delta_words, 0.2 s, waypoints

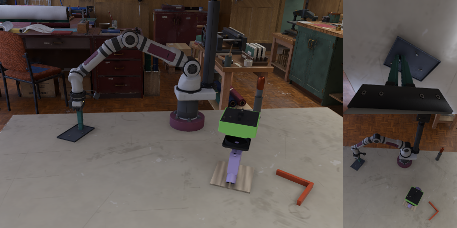R -396 659 1322, 0 100 1, 4 1 -100, 6. Camera 674, 1 40 92, 100 -3 0

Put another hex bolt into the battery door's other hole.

R up 3 close 6
